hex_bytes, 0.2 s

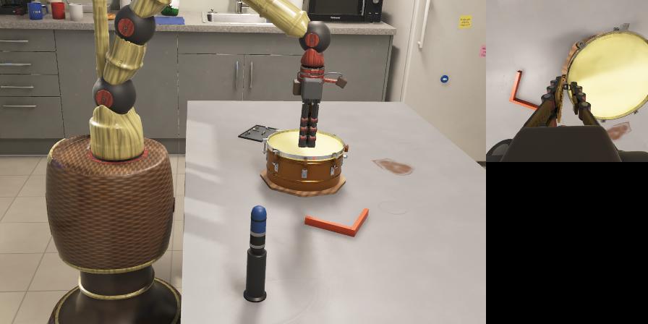R 192 523 1424, 0 100 1, 2 -1 100, 15. Base. Camera 694, 1 39 92, 100 -3 0

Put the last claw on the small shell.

7F67B08627FC7F98C4FF8800800800
